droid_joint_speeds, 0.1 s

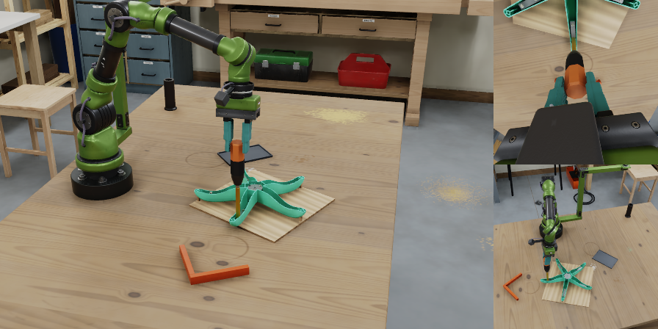R joints 14 20 4 86 -34 86 -123, 430 -113 220, 0 -14 -99, 100 1 0, 31. Camera 788 -1380 809, -23 87 -44, 97 25 -1

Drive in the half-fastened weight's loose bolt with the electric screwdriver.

[0.00, -0.02, 0.00, -0.07, -0.04, 0.11, -0.06, 0.77]
